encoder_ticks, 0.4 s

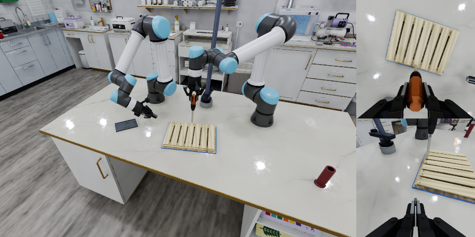R joints -20 6 131 93 60 28, 372 -262 82, -39 68 -62, 87 50 0, 2. L joints 46 -1 109 109 90 -105, 294 -10 230, 2 -2 -100, 50 -87 2, 29. Camera 1223 292 805, -73 -32 -60, -39 92 -3
1819,2111,3540,3103,2728,2363,2,2569,2036,3287,3293,3078,859,29

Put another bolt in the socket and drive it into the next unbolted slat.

1819,2111,3540,3102,2728,2363,1,2602,2047,3282,3416,3057,895,10
